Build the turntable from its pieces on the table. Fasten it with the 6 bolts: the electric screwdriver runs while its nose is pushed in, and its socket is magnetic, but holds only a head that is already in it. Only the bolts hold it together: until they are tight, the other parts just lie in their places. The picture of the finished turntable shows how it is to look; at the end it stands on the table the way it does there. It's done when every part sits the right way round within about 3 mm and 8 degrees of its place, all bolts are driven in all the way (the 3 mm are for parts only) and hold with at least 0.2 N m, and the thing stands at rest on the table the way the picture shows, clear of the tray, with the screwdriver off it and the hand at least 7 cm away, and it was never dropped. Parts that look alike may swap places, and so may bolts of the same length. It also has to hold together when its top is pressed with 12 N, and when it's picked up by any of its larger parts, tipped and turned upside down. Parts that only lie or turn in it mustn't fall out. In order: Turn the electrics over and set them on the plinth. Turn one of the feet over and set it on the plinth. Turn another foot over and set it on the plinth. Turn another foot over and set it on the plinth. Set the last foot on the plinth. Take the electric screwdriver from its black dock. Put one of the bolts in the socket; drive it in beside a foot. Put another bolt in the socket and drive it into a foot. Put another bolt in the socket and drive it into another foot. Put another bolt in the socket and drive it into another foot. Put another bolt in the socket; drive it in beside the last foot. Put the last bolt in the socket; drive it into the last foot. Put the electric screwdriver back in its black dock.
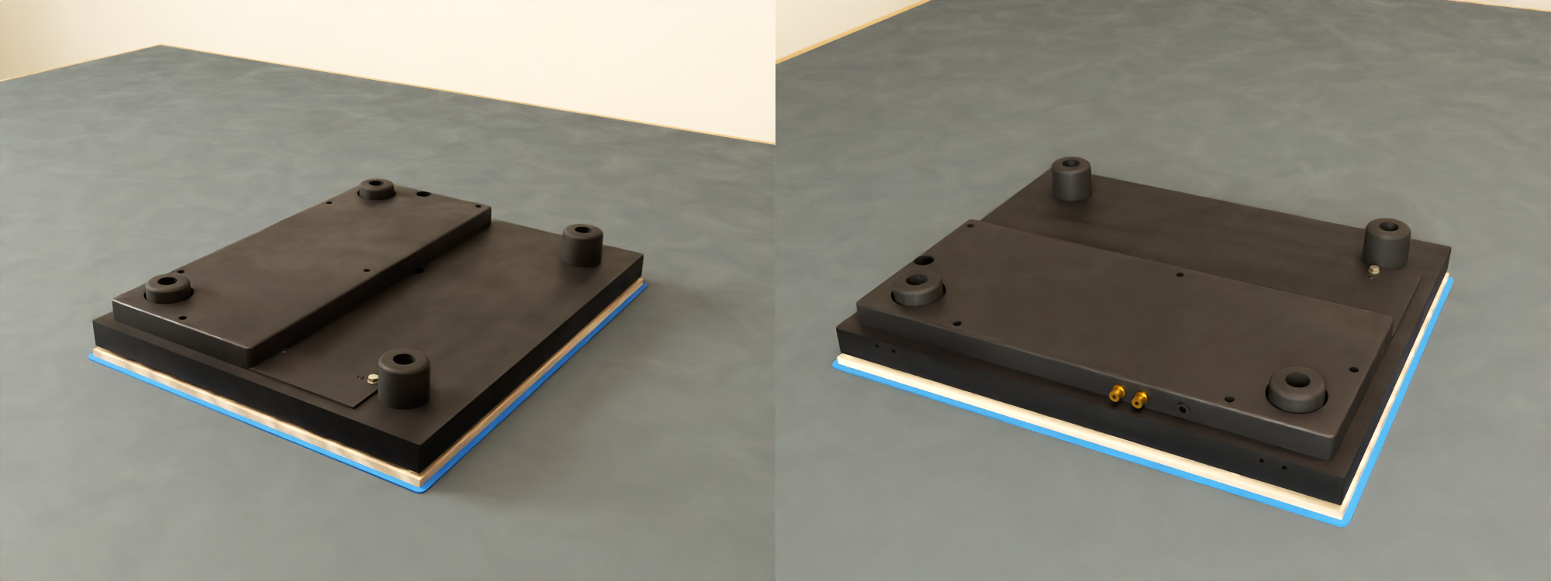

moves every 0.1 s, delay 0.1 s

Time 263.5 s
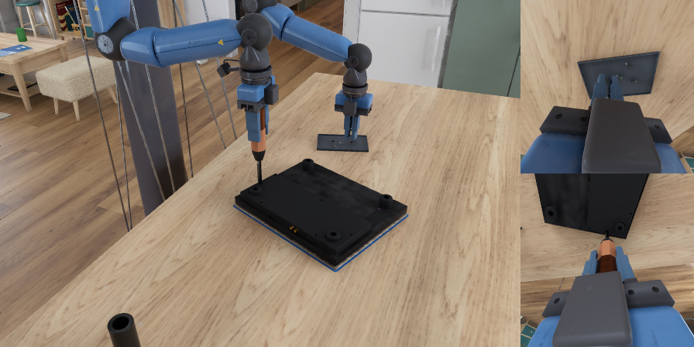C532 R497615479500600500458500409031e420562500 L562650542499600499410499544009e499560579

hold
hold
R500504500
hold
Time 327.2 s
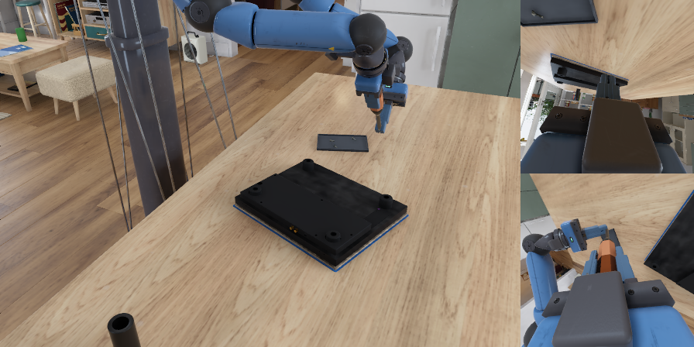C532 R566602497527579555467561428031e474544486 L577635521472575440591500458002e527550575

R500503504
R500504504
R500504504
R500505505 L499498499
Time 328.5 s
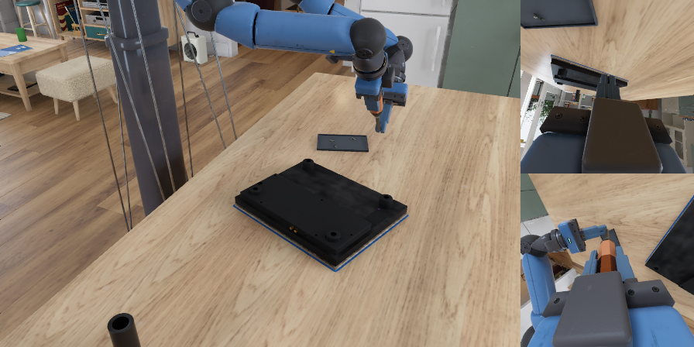C532 R567604500527579555467561428031e474544486 L578635522473576441591500458002e527550576

R501503504
hold
hold
R500502502 L499497498
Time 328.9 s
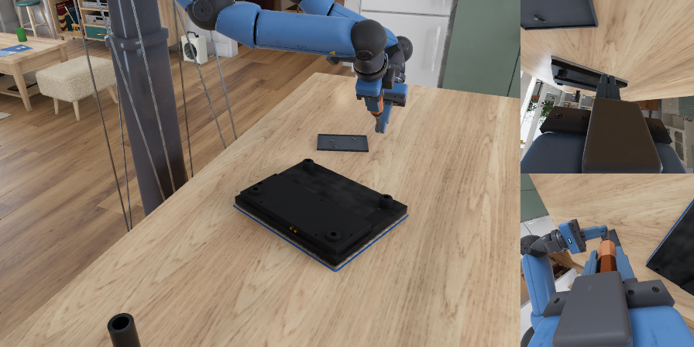C532 R567605500527579555467562429031e475543486 L577636522473576441591500458001e527550576

R499500501
R499498499
R498498499
hold
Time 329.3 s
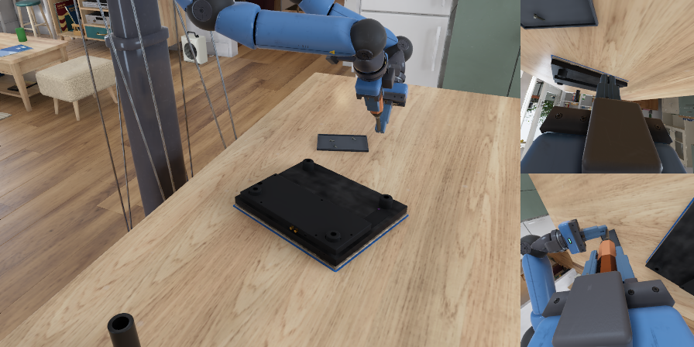C532 R567604500527579555467561428031e475544486 L577635522472576441591500458002e527550576

R499499501
hold
hold
hold
hold
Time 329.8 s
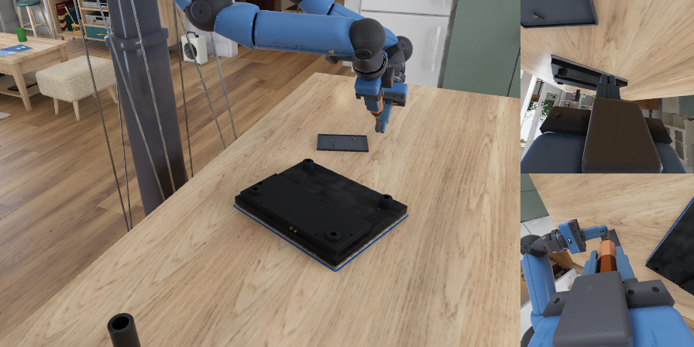C532 R567604500527579555467561428031e474544487 L577635521472575440591500458002e527550575

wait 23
L499500500499500500515
L499500500499500500508
L500499500
R500499500
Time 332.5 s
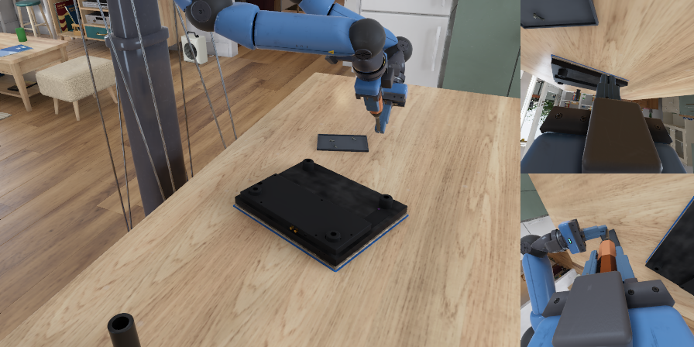C532 R567604500527579555467561428031e474544487 L577635521472575440591500458002e527550576

hold
hold
hold
hold
hold
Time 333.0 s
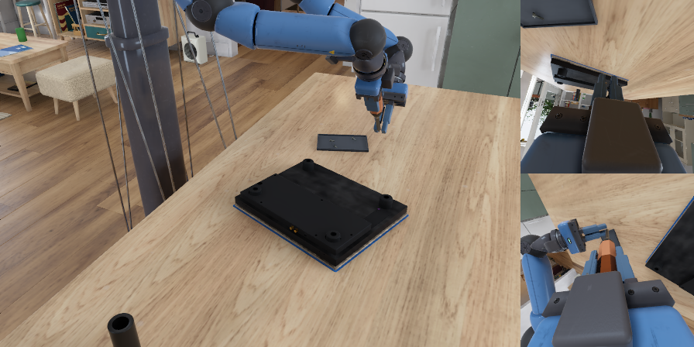C532 R567605500527579555467561428031e474544487 L577635521472575440591500458009e527550576

hold
R500497500
R499495498
R498494496
R494493493499499500500 L499500500
R489492491498499500500 L497501502501502498500
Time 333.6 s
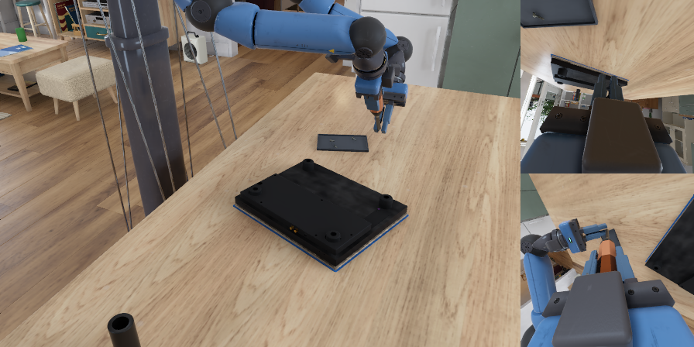C532 R567603499527579555467561428031e474544486 L577635521472575440591500458009e527550576

R481491488495498501500 L494504506503506495500
R473492486492497501500 L490508510506511492500
R464495484489496502500 L487510516508518487500
R456498483487495503500 L485512523510524483500
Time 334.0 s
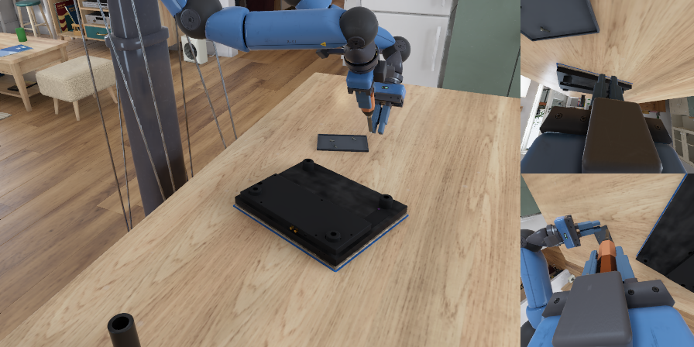C532 R559600494524584549468555423031e467549487 L575637524473580446586495450009e523552576

R450499482486495504500 L482512529513529480500
R447499482485496505500 L479513531515532479500
R446499482486498506500 L476513533516533480500
R447500481487500506500 L475512532515531482500
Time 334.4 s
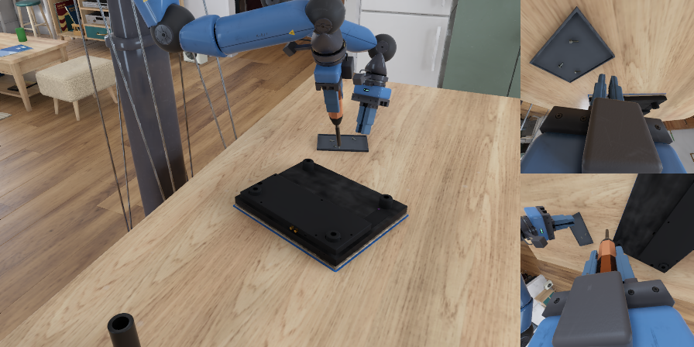C532 R538600486516594531471535411031e452556491 L567643535481594472554487417009e509558578

R448501480488502506500 L475511528513526486500
R450503481489503506500 L478510522510520490500
R452506483490504506500 L484507515507513493500
R455507486492505506500 L490505510504508496500
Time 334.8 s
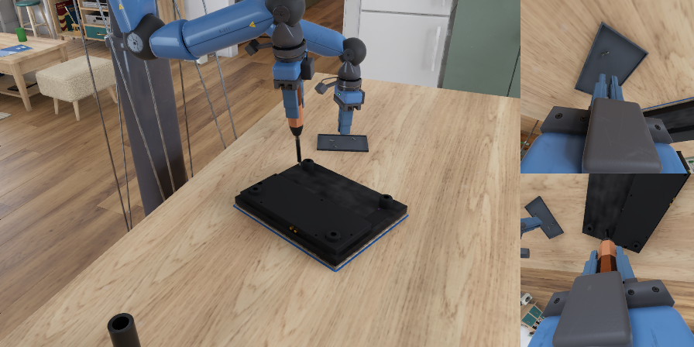C532 R515600478508599513466515407031e436561495 L557648548497600496515496401009e491562584

R462506488493505504500 L494503505502504498500
R469504489494504503500 L498501501
R478502492496503503500
R486501495
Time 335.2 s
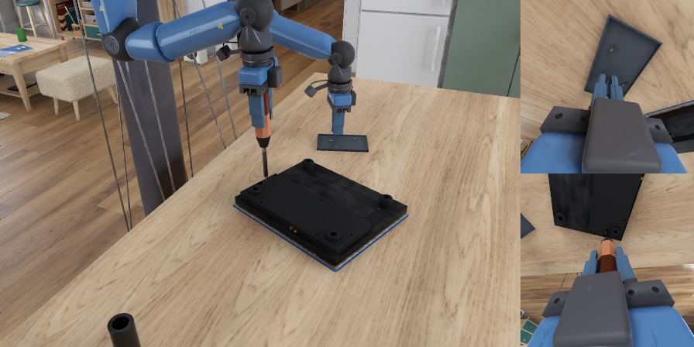C532 R498603472503600502459503409031e424562499 L554650550501600500507500400009e487562586

R493500497
hold
hold
hold
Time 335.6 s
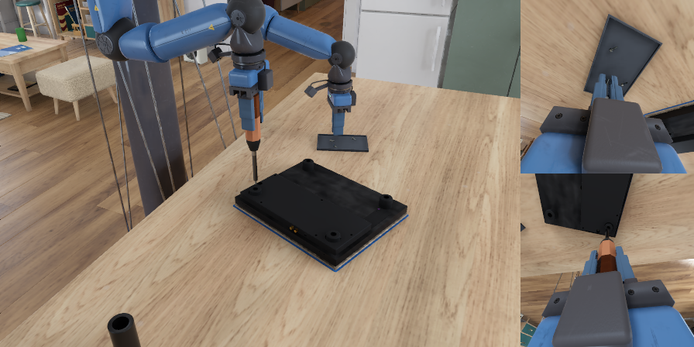C532 R494604471501600501458501409031e421562500 L554650550501600500507500400009e487562586

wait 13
R499499500
R499499498
R498499497499500500500
hold
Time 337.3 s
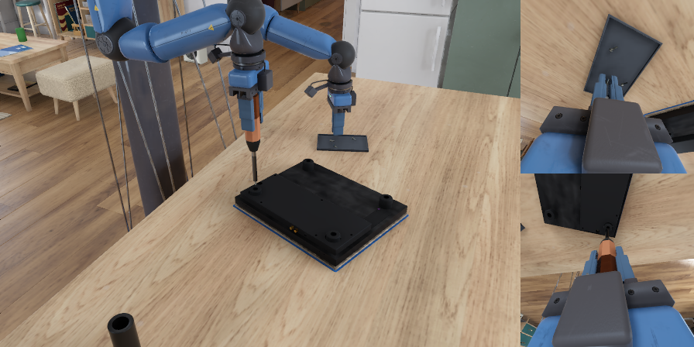C532 R494604470501600500458501409031e421562500 L554650550501600500507500400009e487562586

hold
R500498500
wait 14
R500500500
R500503500
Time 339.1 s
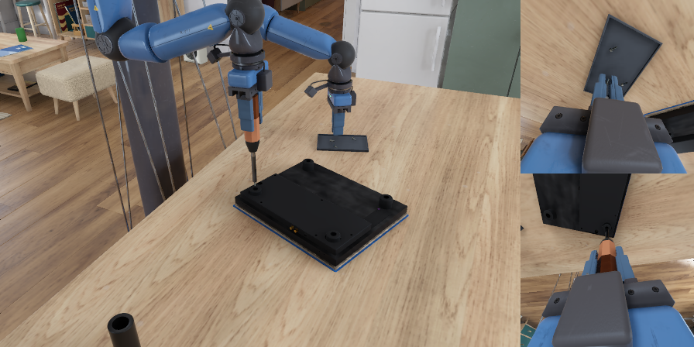C532 R494604470501600500458500409031e421562500 L554650550501600500507500400009e487562586

R500505500
R500506500
R499506500
R499505500
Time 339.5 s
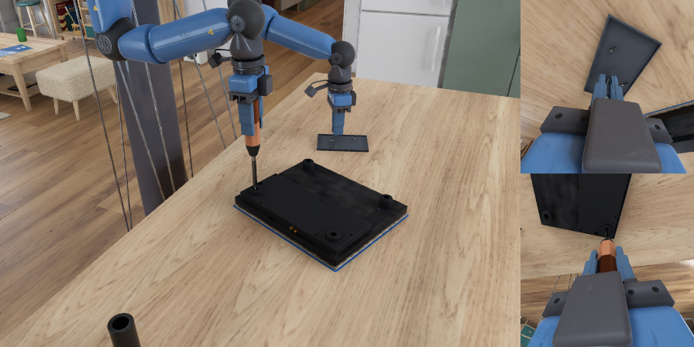C532 R494607470501600500458500409031e421562500 L554650550501600500507500400009e487562586

R500505500
R500505500
R500505500
R500506500
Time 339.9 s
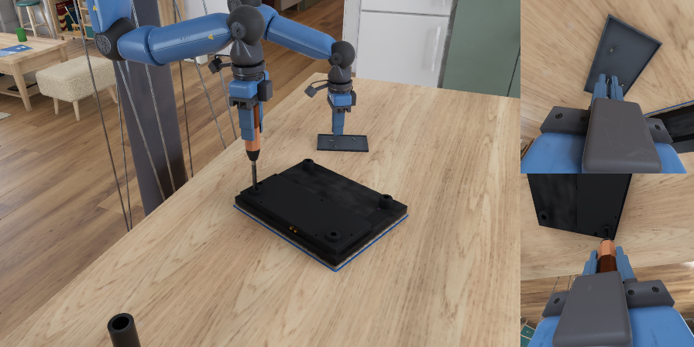C532 R494609470501600500458500409031e420562500 L554650550501600500507500400009e487562586

R500507500
R499507500
R500499499
hold
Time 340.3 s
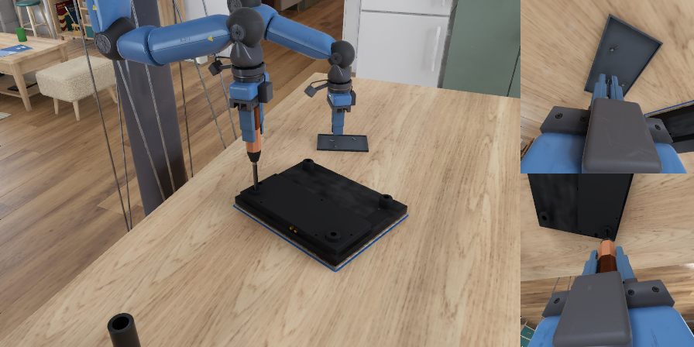C532 R494610470502600500458500409031e420562500 L554650550501600500507500400009e487562586

hold
hold
hold
hold
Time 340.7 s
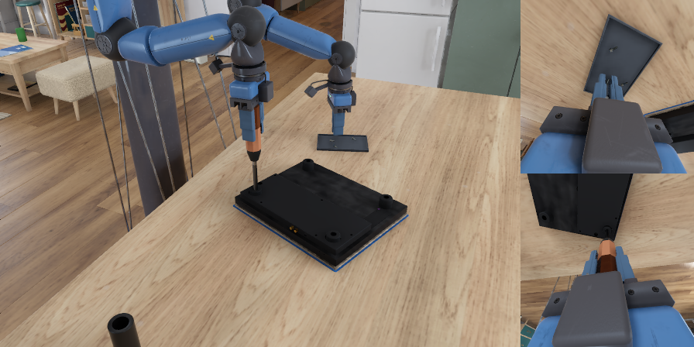C532 R494609469501600500458500409031e421562500 L554650550501600500507500400009e487562586

hold
hold
hold
hold
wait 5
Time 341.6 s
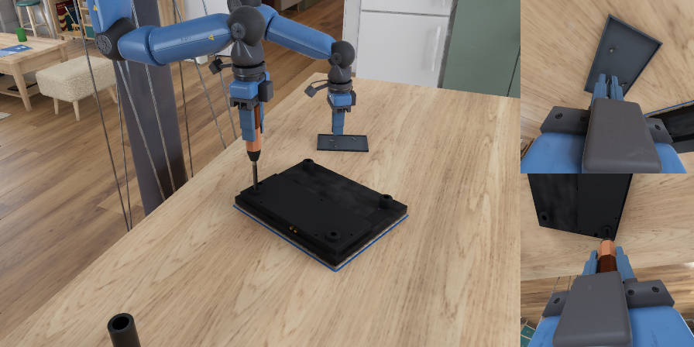C532 R494609470501600500458500409031e421562500 L554650550501600500507500400009e487562586

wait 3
R500500500
R500497500
R501494499
R502491499
R503489499
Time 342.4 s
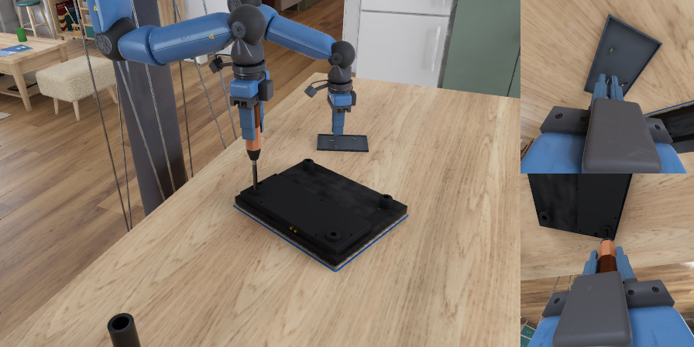C532 R494608469501600500458500409031e421562500 L554650550501600500507500400009e487562586

R503490499
R503493499
R502495500
hold
